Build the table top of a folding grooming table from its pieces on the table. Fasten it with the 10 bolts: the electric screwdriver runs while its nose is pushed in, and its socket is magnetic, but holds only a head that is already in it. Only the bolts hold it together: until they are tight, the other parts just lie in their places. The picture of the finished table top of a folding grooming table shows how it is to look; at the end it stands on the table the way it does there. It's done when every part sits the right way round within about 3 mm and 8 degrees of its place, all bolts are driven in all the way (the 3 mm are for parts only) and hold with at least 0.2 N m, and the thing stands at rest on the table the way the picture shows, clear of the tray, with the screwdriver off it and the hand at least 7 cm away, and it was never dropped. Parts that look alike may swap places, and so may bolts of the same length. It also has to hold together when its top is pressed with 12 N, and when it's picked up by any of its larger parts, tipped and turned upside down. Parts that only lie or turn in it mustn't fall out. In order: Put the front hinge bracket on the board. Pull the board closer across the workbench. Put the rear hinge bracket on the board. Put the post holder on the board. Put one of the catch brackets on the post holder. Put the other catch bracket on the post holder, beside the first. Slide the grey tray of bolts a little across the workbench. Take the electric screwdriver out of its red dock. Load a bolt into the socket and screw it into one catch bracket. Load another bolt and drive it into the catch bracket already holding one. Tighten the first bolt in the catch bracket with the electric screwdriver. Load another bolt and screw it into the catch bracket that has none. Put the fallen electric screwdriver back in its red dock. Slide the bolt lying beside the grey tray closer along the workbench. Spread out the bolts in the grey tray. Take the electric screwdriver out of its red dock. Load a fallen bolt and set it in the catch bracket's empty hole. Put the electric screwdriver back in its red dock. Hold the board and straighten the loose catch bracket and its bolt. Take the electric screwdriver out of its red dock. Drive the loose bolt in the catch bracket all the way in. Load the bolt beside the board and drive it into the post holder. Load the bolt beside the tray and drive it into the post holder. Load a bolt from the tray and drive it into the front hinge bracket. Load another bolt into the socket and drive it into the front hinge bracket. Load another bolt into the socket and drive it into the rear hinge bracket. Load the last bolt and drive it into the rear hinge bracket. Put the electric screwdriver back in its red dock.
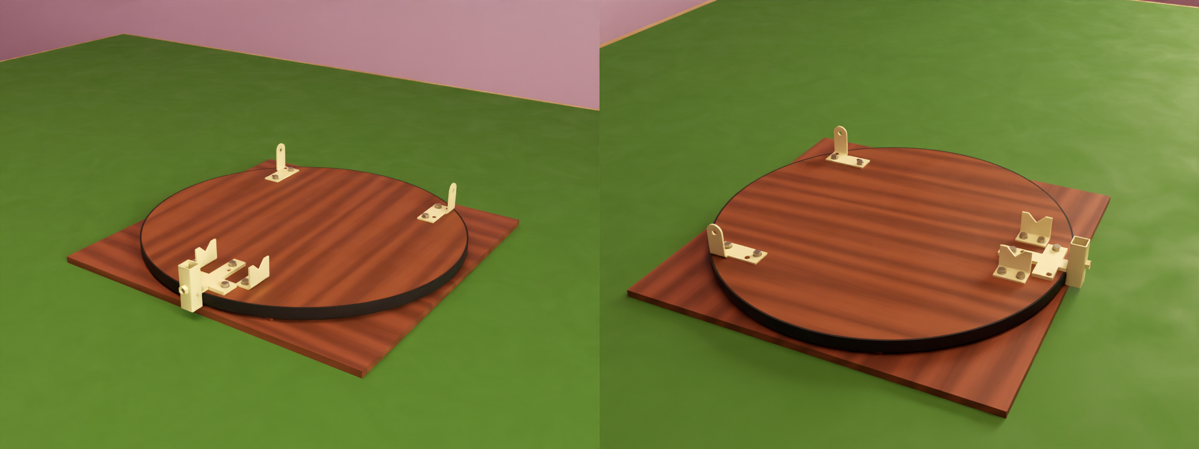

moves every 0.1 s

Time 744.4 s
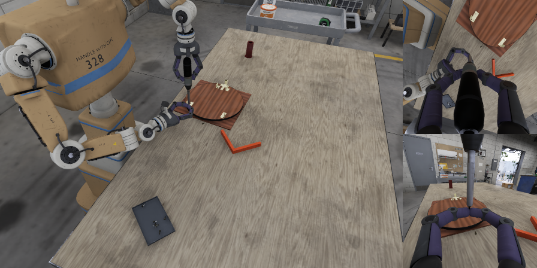C545 R486672468574499567567500426000t500493630i500505630e390656388 L485636468501600497598499521023t500519645i500479646e471556523

R498498501500515500500
R500498500500504500500
R501498500500492500500
R501499500500491500500
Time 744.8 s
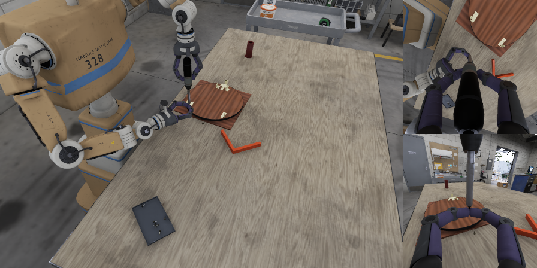C545 R486672467575499566566500425000t500493630i500505630e388658389 L485636468502600497598499521023t500519645i500480646e471556523

hold
hold
Lt500477489
hold
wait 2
